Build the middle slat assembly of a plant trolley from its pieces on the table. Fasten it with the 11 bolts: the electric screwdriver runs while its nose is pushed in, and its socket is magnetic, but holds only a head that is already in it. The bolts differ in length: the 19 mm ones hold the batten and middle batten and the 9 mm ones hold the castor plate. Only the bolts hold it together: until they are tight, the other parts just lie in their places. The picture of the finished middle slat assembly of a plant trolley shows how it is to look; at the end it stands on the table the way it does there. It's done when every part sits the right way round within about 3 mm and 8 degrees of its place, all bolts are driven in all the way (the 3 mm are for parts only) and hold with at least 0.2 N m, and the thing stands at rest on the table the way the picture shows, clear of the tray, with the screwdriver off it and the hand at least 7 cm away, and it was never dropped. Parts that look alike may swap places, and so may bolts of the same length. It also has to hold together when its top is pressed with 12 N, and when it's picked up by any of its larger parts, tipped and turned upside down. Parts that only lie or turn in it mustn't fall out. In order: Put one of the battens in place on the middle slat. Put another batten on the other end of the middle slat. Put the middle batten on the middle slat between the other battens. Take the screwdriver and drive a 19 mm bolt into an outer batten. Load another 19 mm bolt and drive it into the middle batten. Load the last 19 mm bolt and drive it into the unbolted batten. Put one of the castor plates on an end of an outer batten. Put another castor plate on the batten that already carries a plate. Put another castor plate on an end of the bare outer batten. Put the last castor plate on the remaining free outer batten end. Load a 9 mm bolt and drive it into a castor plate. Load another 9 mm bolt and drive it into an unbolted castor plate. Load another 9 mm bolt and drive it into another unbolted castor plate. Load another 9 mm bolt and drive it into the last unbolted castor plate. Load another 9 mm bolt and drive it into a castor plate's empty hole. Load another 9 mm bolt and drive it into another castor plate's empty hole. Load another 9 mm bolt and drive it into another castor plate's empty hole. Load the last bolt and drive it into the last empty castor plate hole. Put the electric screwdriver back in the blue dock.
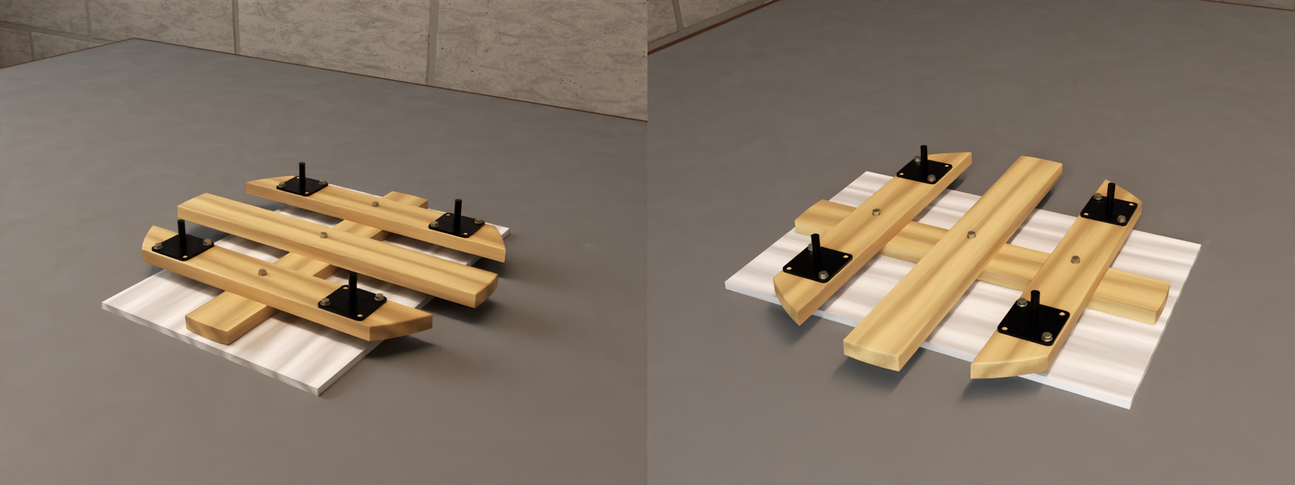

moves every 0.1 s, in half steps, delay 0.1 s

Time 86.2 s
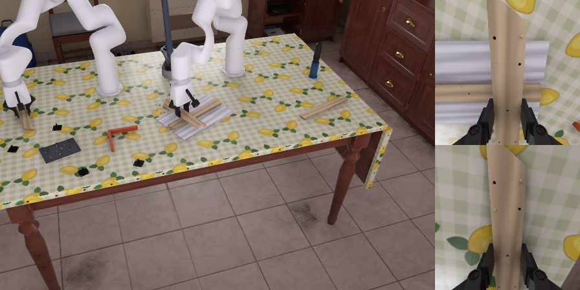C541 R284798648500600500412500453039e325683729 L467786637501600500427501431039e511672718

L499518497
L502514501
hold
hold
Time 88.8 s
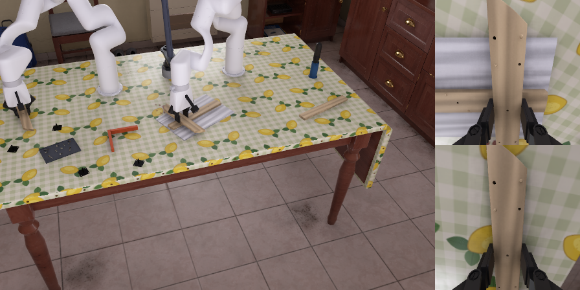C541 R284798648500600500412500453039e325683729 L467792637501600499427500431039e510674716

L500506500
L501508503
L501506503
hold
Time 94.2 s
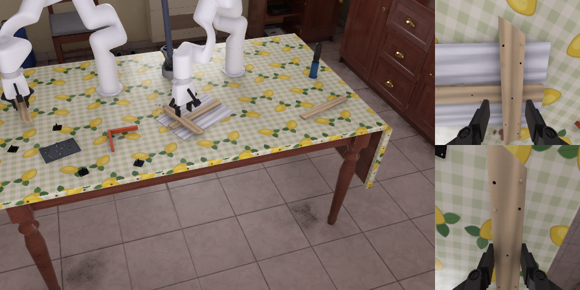C541 R286785649500600500413499451039e331679731 L470782638501600499425500433056e512671720

R567412506502468501500e553496552 L610484522503528499500
R575416509501464498500 L606490523500532500497
R581418509501462498500 L605500524503532499500
R587414504501460498500 L610502524500532500500
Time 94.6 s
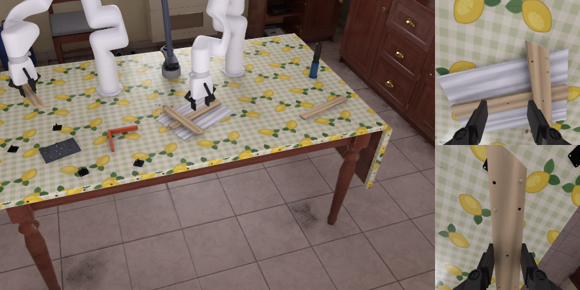C541 R301765650499600499429499430039e344679745 L495779644501600499412501453058e522664730

R589422505503462497500 L602500521500530500500
R589422505503462499500e503532539 L605500525500530500500
R592424506503460499500 L610502524500530500500
R590424507501460498500 L612504524500532500500
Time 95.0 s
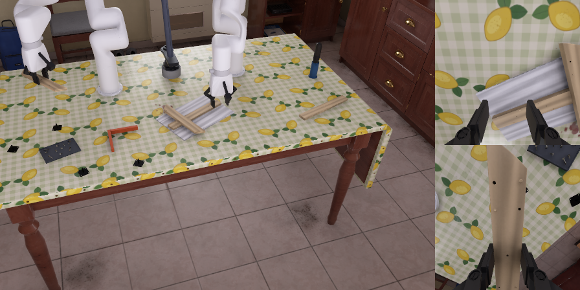C541 R317751651499600500447499415039e347683753 L513779648500600499404500471058e526662736

R587422508501462498500 L612504522501532498500
R582422511503462499500 L612502518501532498500
R583422509503460497500 L607502519501530498500
R586424508503460497500 L609500519500530500500
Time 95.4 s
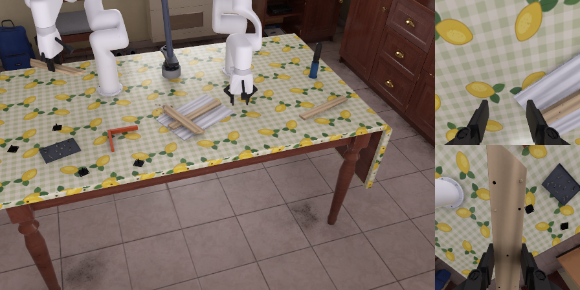C541 R336734653499600500475500403039e344689757 L539780653500600499400500496058e531661741

R584428507501462498500 L609502521500532500500
R582434507501462498500 L611502520500532500500
R584436505501460498500 L613502521501532498500
R586442506503460499500 L609502519501530498500
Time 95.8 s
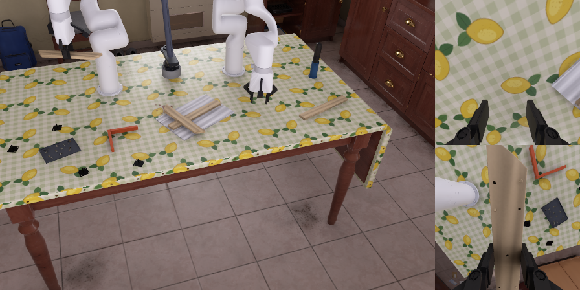C541 R351722654500600500499500400039e341689755 L558780656500600499401500516058e534661741

R588450506501458498500 L607504519500530500500
R588456506501458498500 L609504521500530500500
R589464505500460500500 L608502523500532500500
R589468503500460500500 L609500526501532498500
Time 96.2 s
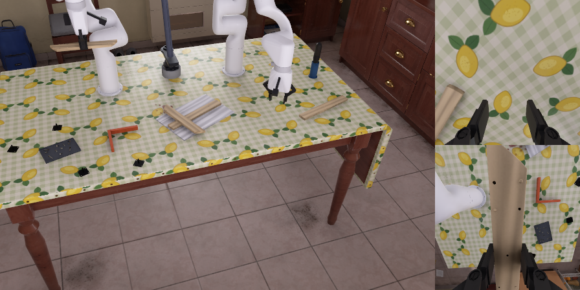C541 R369712656500600500527500404039e337686749 L580781661499600499407500537058e537662738

R590478507501460498500 L609502526501532498500
R591486510501460498500 L610502524500532500500
R589492509501460498500 L610502522500530500500
R585494503501460498500 L609500521500530500500e530520463
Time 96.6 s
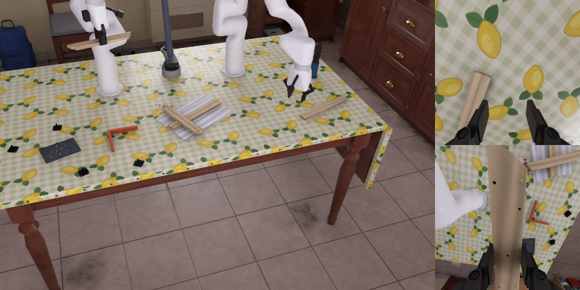C541 R387708657499600500553500415039e335681741 L603781666499600500418499557058e542664733

R583504503501460498500 L609500519501532498500
R586516506500460500500 L613502521501532498500
R588520506500460500500 L607510521500530500500
R591522505500460500500 L594520521500526500500
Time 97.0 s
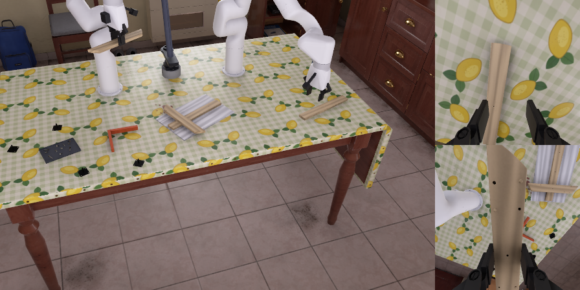C541 R405709658500600500575500434039e335676732 L625781670499600500433499574058e549668726

R585528503501462498500 L564532516498518499500
R586538506499462497500 L536544507498512499500
R584546507499462497500 L514544502
R585550510499462497500 L504530499501502498500
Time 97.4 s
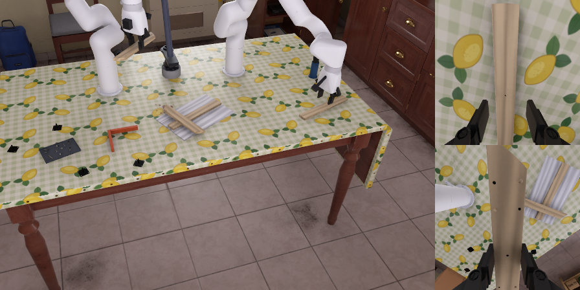C541 R425717659499600500592501460039e341669721 L637790673498600500442499581058e559675720

R584556507501462498500 L501516498
R586564508500460500500 L497510501
R584570507500462500500
R584574507499462497500
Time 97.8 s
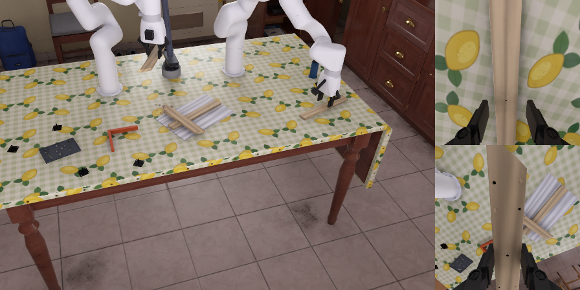C541 R441728661499600500599501484039e347665715 L637792673499600500442500582058e560676719

R584578507499462497500
R586580508499460497500
R586580508501462498500 L500500500
R584576505501462498500
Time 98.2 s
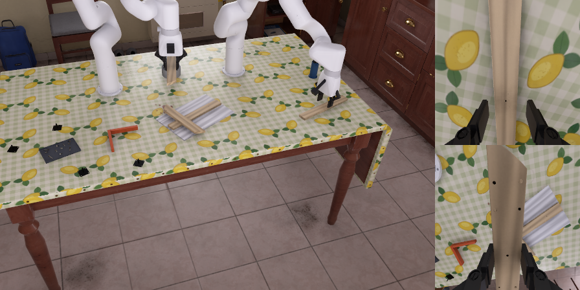C541 R458744663499600500599501511039e361661707 L637792673499600500442500581058e560676719

R582572505499462496500
R582574507499460497500
R580574506499462497500
R581574509499462497500
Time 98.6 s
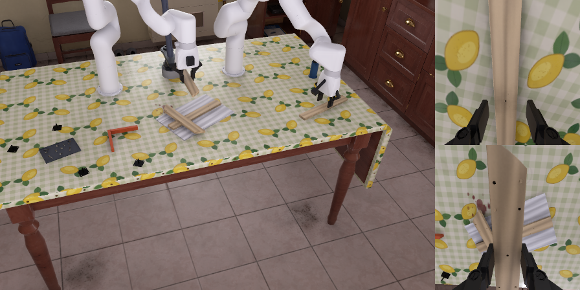C541 R475759664499600500593501538039e380660701 L637792673499600500442500581058e560676719

R582578507501462498500
R581576502501462498500
R568576496501468498500
R551572497499478497500
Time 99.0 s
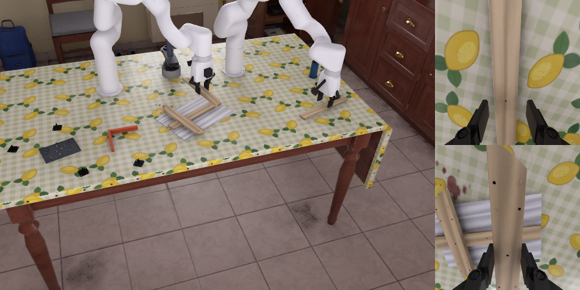C541 R493777666499600501577501563039e404667696 L637792672499600500442500581058e560676719

R532568497499486497500e552528493
R519560500
R508544496499498497500
R502530494
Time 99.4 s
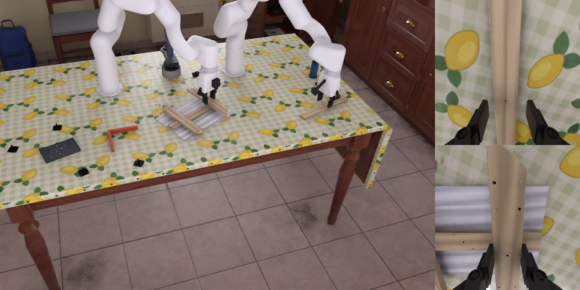C541 R498790666499600500573500568039e413672694 L637792672499600500442500581058e560676719

R500516500
R502508501
hold
hold
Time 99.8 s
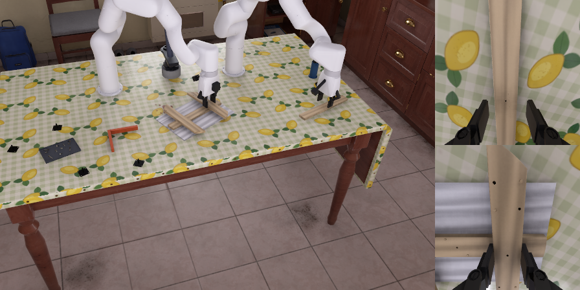C541 R498792666500600500573500568039e414673694 L637792672499600500442500581058e560676719

hold
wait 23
R499500497 L501508498
R499502496 L499518496
R499504496 L499524497
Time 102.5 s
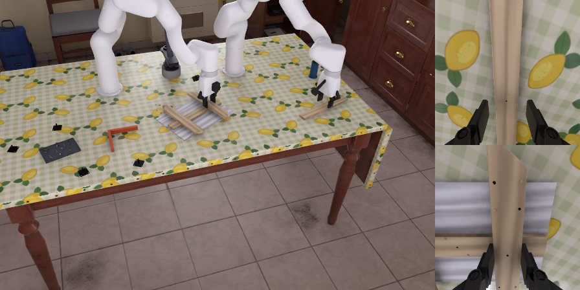C541 R498792665500600500573500568039e414673694 L637793672499600500442500581058e560676718

R499508497 L503522499
R500508500 L504514499
R497508501 L501512498500500500470
R497506501
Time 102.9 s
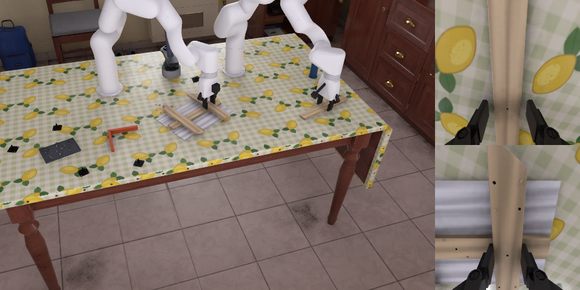C541 R498793665500600500573500568039e415673693 L638797672499600500442500581058e562679717

hold
hold
L500500500
hold
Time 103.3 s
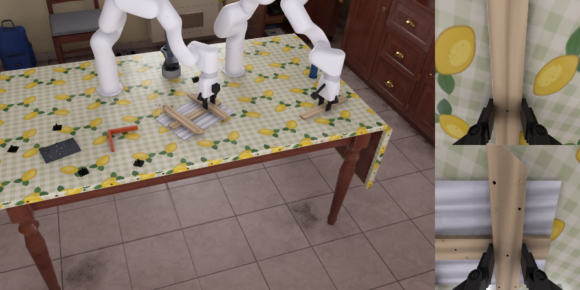C541 R498794665500600500573500568039e415673693 L638797672499600500442500581040e562679716

hold
hold
hold
hold
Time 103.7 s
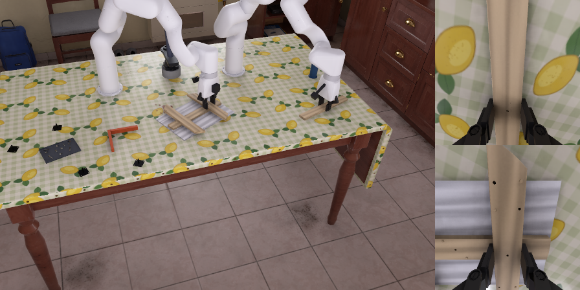C541 R498794665500600500573500568039e415673693 L638797672499600500442500581039e562679716

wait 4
Re485502453 Le518496524
hold
hold
hold
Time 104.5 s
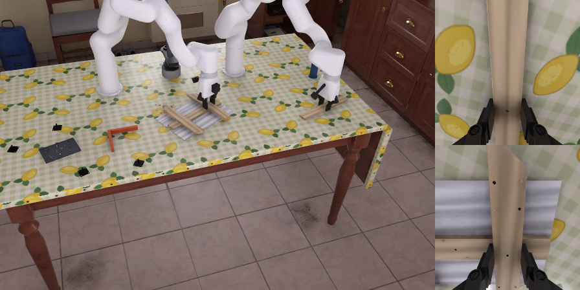C541 R498793665500600500573500568039e413673688 L638797672499600500442500581039e564678719

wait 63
R497504501500500500516
hold
hold
hold
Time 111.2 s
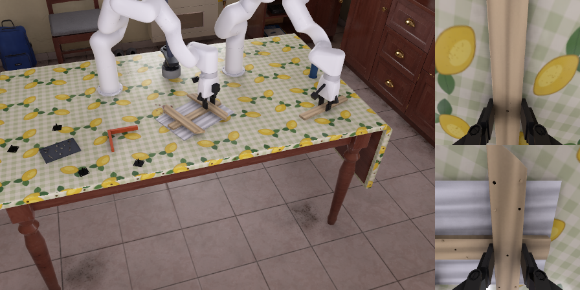C541 R497794665500600500573500568041e413673688 L638797672499600500442500581039e564678719

hold
hold
R502490501 L500494500
R500478500 L500484500
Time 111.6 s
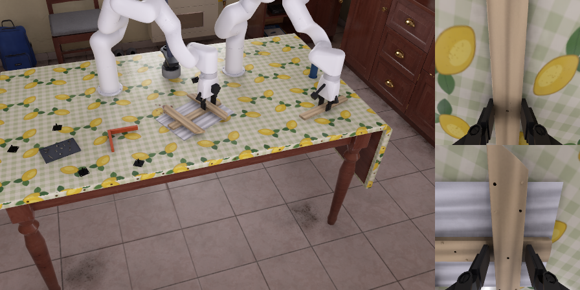C541 R497794665500600500573500568055e413673688 L638797672499600500442500581039e564678719

R499456497500502500500 L496460499498498499500
R490436493500508500500 L490434499498496499500
R479430487498516499460 L468426494500490500500
R464440480498528499460 L432436489501480503500
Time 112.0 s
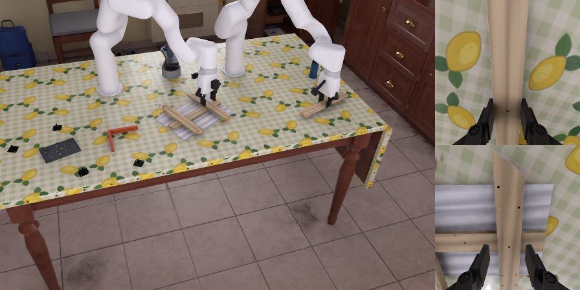C541 R496786665500600500575500567055e409671689 L637790672500600499441501581039e561675722

R451464474497536501460 L402462486501472503500
R447472469498540499462 L390478489500466500500
R446480471498538499500 L394494492500466500500
R444484472498540499500 L390502489502466501500
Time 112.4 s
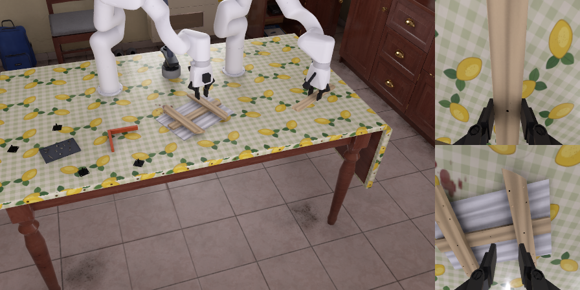C541 R488777660501600498588501548030e399665693 L620781669500600499427500568039e550667730

R448484471496538499500 L395500482500468500500
R450486472496538499500 L395500482499468502500
R449486469498538499500 L395500486499466502500
R446484471499540497500 L388500488501466503500
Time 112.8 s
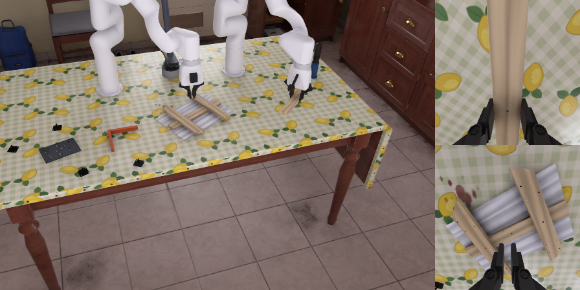C541 R477773654501600495598500522010e391662696 L598781667500600499413500549039e542663736

R450482474497540497500 L389500486502466501500
R446486471496540499500 L388500484500466500500
R447486469498538499500 L390498483500466500500
R444486470499538497500 L392496483500466500500
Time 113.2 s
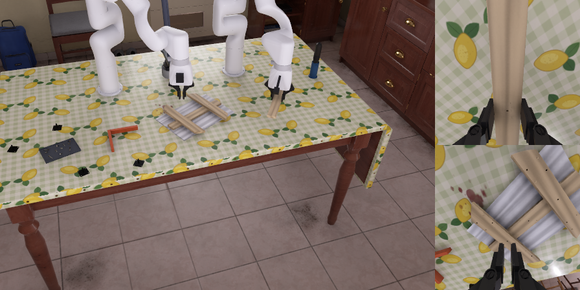C541 R465770647501600493600499490010e382660700 L572781664500600499403500523039e535661743

R445488468497540497500 L392496483499466502500
R451490470497538497500 L390498483499466502500
R453490471497538497500 L391498481500466500500
R448488471497540495500 L388496482500466500500
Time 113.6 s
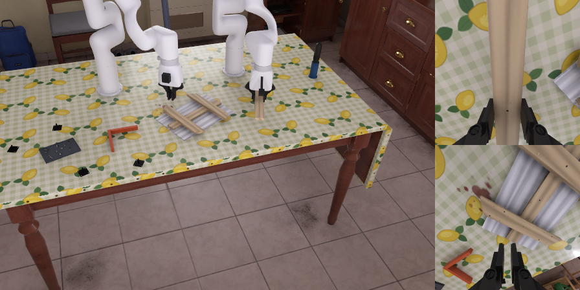C541 R455768642501600491594496467010e377660702 L553780661500600499400500502039e533660745

R448490473497540495500 L390496484500466500500
R450494472497538495500 L393498486499466502500
R449496469497538497500 L391500487501466503500
R447496467497538495500 L390498489502466501500
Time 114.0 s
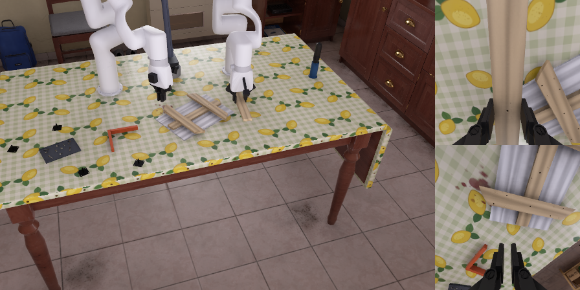C541 R443766635502599489579492439010e370660706 L528780657500600499403500474039e530660744

R449494467497538495500 L392492489500466500500
R445496468497540495500 L386494490500466500500
R448498473497538495500 L387496488500466500500
R450500474497538495500 L390498484499466502500
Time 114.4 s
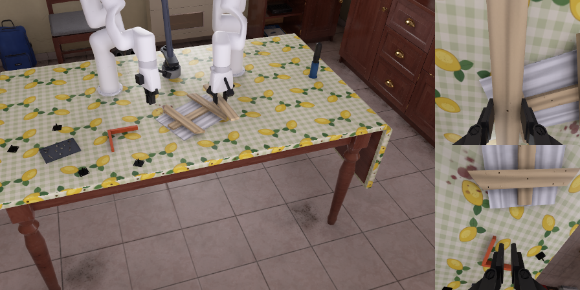C541 R433765630502599487561488422010e368660709 L508779655501600500411501454039e527661741

R449502476497538495500 L398506485499468502500
R448502473498538493500 L412522487500474500500
R446504471498538493500 L433540492500480500500
R448506471498540493500 L461550498499488502500
